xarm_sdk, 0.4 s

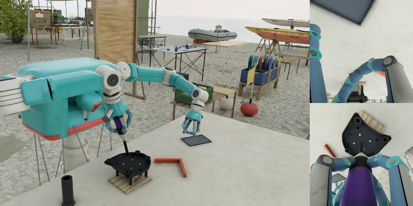R 410 -83 269, -1 31 -95, -94 31 11, 28, tips 0 -22 120, 20 0 119, 0 19 119, -21 0 120. L 433 399 84, 3 -43 -90, 70 65 -29, 0, tips 0 5 111, 82 0 119, 0 -5 111, -84 0 118. Base. Camera 1049 -732 675, -57 76 -32, 79 61 5
right.set_servo_cartesian([410.0, -82.7, 269.1, 173.2, 16.9, -110.3])
right.set_gripper_position(187)
right.move_thumb(0.0, -22.0, 120.2)
right.move_index(20.4, 0.0, 119.3)
right.move_middle(0.0, 19.1, 119.3)
right.move_ring(-20.6, 0.0, 119.6)
left.set_servo_cartesian([432.6, 398.7, 83.8, -162.0, 18.5, 139.1])
left.set_gripper_position(0)
left.move_thumb(0.0, 5.3, 110.5)
left.move_index(81.5, 0.0, 119.1)
left.move_middle(0.0, -5.5, 110.7)
left.move_ring(-83.8, 0.0, 118.2)
base.move(0.0, 0.0, 0.0)

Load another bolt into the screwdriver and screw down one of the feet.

right.set_servo_cartesian([415.7, -8.2, 258.5, 171.0, 27.0, -100.7])
right.set_gripper_position(86)
right.move_thumb(-1.0, 1.2, 106.9)
right.move_index(-13.6, -1.0, 93.4)
right.move_middle(-4.0, -12.9, 96.3)
right.move_ring(15.3, 0.0, 91.6)
left.set_servo_cartesian([413.9, 308.0, 97.2, -162.6, 36.1, 120.8])
left.move_thumb(0.0, 2.7, 109.4)
left.move_index(81.5, 0.0, 119.2)
left.move_middle(0.0, -2.0, 107.3)
left.move_ring(-87.4, 0.0, 115.0)
